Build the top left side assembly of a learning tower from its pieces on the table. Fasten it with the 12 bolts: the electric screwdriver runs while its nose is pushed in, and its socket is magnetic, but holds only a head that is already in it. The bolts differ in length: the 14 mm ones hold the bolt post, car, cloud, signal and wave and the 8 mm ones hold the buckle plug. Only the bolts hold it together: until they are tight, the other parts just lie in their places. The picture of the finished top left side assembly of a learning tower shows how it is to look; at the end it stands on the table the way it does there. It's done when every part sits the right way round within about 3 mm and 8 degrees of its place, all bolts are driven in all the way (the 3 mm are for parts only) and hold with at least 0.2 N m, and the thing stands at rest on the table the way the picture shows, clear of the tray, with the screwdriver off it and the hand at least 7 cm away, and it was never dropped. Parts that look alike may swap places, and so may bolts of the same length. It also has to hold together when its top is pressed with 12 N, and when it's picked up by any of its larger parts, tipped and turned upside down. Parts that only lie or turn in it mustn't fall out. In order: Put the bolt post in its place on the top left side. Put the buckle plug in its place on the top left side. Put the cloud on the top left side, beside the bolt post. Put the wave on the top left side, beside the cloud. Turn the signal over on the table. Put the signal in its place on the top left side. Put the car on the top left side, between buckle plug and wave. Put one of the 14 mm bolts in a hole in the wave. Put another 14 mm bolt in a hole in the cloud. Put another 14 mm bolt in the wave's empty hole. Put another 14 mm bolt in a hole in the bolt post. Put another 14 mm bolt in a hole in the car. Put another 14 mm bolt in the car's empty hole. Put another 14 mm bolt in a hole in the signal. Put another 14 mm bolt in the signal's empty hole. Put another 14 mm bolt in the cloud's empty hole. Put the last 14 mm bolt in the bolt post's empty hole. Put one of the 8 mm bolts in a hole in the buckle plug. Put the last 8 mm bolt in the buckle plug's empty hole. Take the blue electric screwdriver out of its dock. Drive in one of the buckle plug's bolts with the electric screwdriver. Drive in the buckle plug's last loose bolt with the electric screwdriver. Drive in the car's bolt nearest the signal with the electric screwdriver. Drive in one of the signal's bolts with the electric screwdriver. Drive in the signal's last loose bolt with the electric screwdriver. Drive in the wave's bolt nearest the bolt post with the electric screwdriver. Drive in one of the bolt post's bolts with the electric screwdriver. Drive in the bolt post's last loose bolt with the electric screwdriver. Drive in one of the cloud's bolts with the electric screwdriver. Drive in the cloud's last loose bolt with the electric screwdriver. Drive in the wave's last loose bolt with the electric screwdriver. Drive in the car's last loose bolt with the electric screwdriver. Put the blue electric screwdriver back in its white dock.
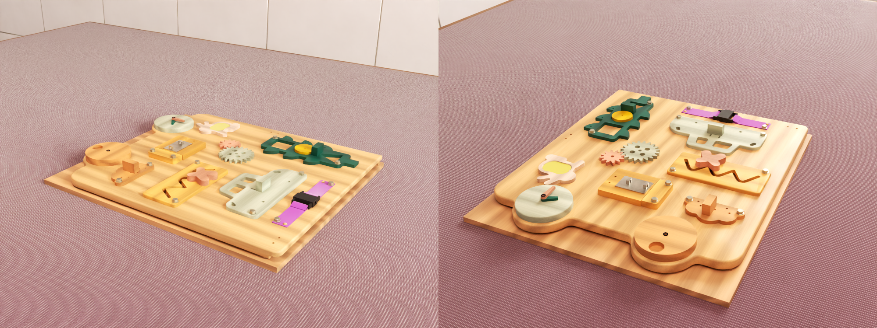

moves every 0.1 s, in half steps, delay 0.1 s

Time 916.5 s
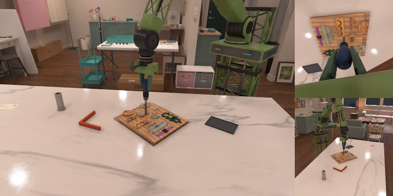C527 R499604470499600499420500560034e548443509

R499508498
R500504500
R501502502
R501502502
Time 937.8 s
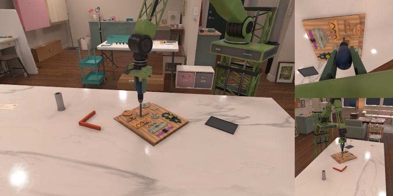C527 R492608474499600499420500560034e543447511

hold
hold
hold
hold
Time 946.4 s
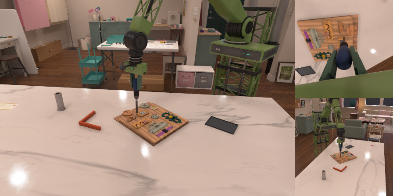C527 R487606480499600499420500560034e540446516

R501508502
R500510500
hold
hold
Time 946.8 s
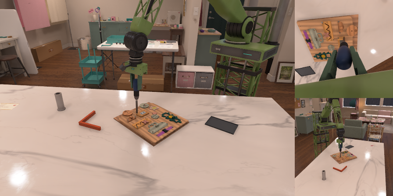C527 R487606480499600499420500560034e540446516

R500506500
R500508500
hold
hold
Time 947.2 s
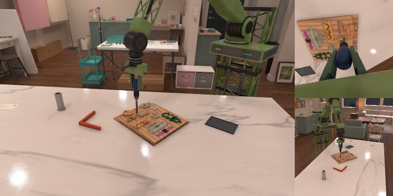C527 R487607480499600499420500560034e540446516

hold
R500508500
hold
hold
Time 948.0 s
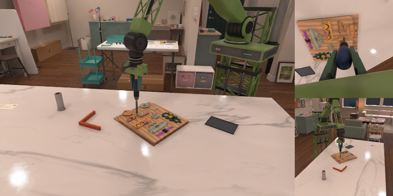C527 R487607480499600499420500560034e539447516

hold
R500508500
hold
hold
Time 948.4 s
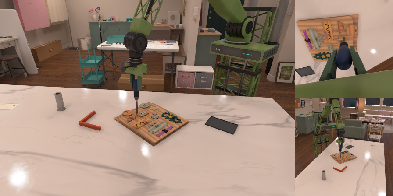C527 R487607480499600499420500560034e539447516

hold
R500508500
hold
hold
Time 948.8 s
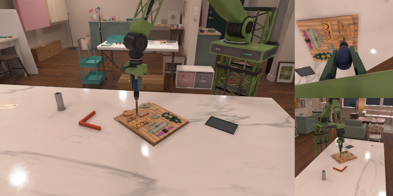C527 R487607480499600499420500560034e539447516

hold
R500508500
hold
hold
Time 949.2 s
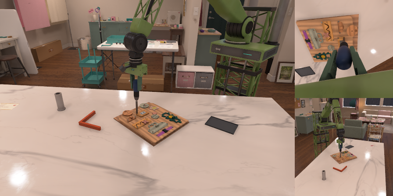C527 R487607480499600499420500560034e539447516

hold
R500508500
hold
hold
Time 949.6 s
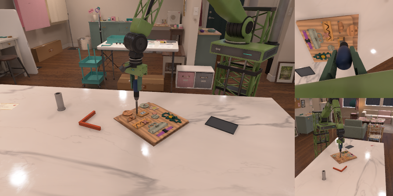C527 R487608480499600499420500560034e539447516

hold
R500508500
hold
hold
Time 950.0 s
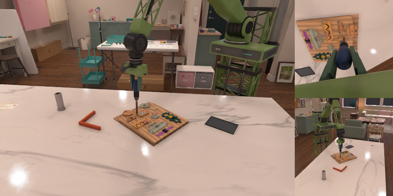C527 R487608480499600499420500560034e539447516

hold
hold
R500508500
hold
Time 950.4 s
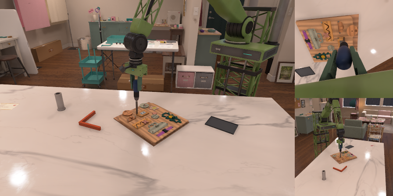C527 R487608480499600499420500560034e539447516

hold
hold
R500508500
hold
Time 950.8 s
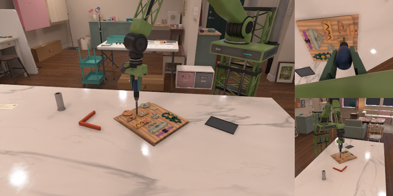C527 R487608480499600499420500560034e539447516

hold
hold
hold
R500508500
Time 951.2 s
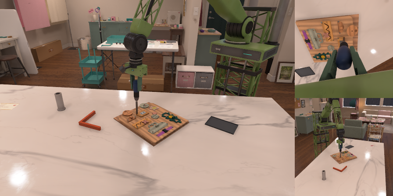C527 R487608480499600499420500560034e539447516

hold
hold
hold
R500508500
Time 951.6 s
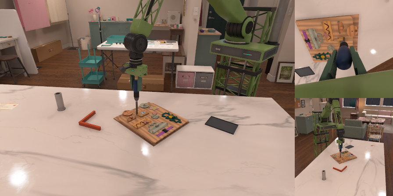C527 R487608480499600499419500559034e539448516

hold
hold
hold
hold
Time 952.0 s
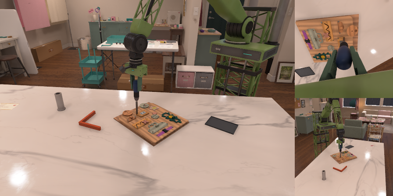C527 R487608480499600499420500560034e539448516

hold
hold
hold
hold
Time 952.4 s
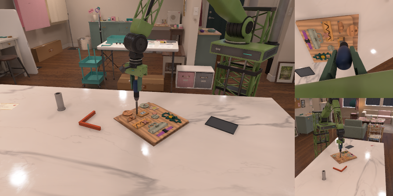C527 R487608480499600499420500560034e539448516

hold
hold
hold
hold
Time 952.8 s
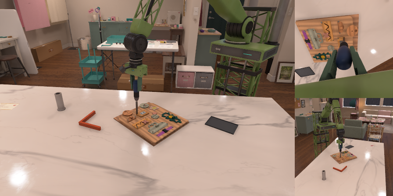C527 R487608480499600499420500560034e539448516

hold
hold
hold
hold
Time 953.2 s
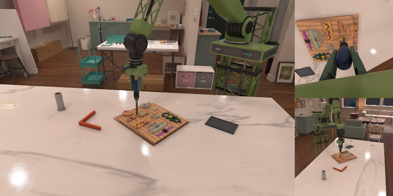C527 R487608480499600499420500560034e539448516

hold
hold
hold
hold
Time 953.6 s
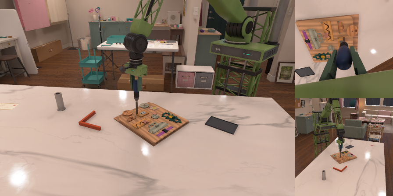C527 R487608480499600499420500560034e539448516

hold
hold
hold
hold
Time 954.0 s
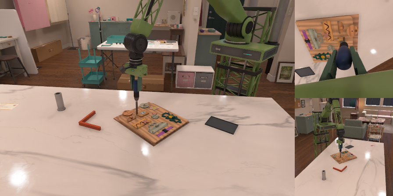C527 R487608480499600499420500560034e539448516

hold
hold
hold
hold
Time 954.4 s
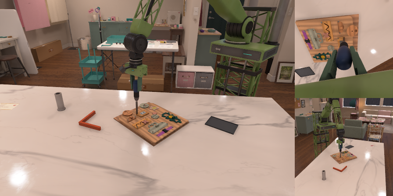C527 R487608480499600499420500560034e539448516

hold
hold
hold
hold
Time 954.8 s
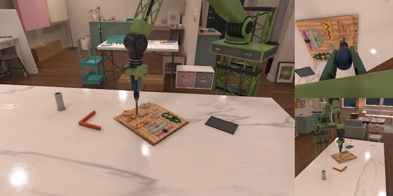C527 R487608480499600499420500560034e539448516

hold
hold
hold
hold
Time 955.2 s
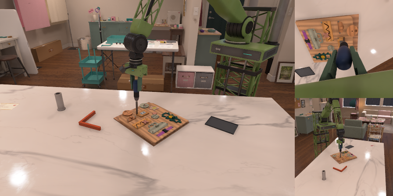C527 R487608480499600499420500560034e539448516

hold
hold
hold
hold
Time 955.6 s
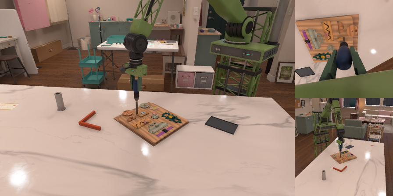C527 R487608480499600499420500560034e539448516

hold
hold
hold
hold
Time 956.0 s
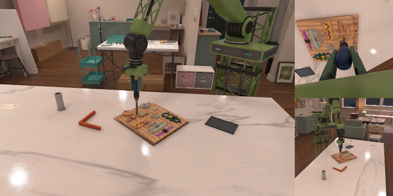C527 R487608480499600499420500560034e539448516

hold
hold
hold
hold
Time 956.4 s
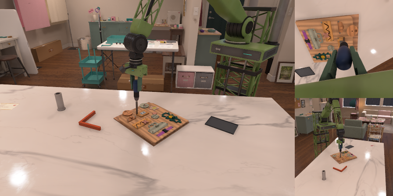C527 R487608480499600499420500560034e539448516

hold
hold
hold
hold
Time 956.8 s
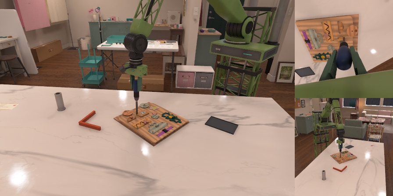C527 R487608480499600499420500560034e539448516

hold
hold
hold
hold
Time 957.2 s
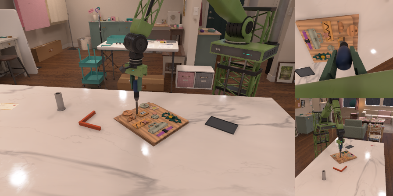C527 R487608480499600499420500560034e539448515

hold
hold
hold
hold
